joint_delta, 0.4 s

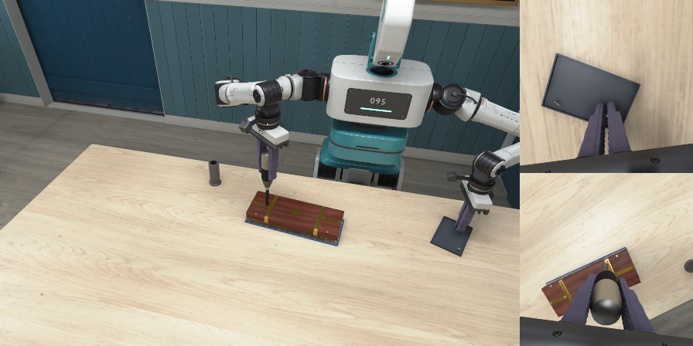R joints 99 54 -73 96 -81 113 84, 455 -304 233, 0 1 -100, -64 -77 -1, 37. L joints 46 76 -53 128 -101 92 -36, 335 325 24, 0 1 -100, -100 -8 0, 6. Torso joints 269. Base. Camera 1331 -130 938, -76 -17 -62, -22 97 0

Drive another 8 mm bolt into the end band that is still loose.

R501499500500501501501463 L491489491515484497523498 B500500500
